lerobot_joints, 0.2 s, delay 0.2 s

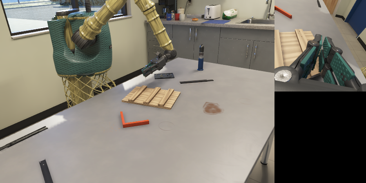R joints 131 7 3 107 -48 -90 -14, 566 -399 885, -65 -67 -36, -72 69 0, 6. Torso joints 525. Base. Camera 831 -1717 1374, -22 88 -42, 98 21 -6
{"j1.pos": 131.4, "j2.pos": 6.6, "j3.pos": 2.8, "j4.pos": 107.1, "j5.pos": -47.8, "j6.pos": -89.9, "j7.pos": -14.3, "grip.pos": 6, "t1.pos": 525.5, "forward.pos": 0.0, "left.pos": 0.0, "turn_left.pos": 0.0}

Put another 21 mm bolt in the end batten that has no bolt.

{"j1.pos": 125.9, "j2.pos": 3.0, "j3.pos": 0.0, "j4.pos": 105.8, "j5.pos": -50.1, "j6.pos": -96.2, "j7.pos": -14.4, "grip.pos": 0, "t1.pos": 527.0, "forward.pos": 0.0, "left.pos": 0.0, "turn_left.pos": 0.0}
